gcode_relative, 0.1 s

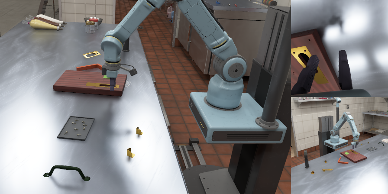R 552 -20 61, 0 0 -100, 14 99 0, 40. Base. Camera 564 1166 586, -12 -90 -43, -99 10 7

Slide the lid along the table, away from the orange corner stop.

G91 G1 X2.7 Y-4.1 Z7.2
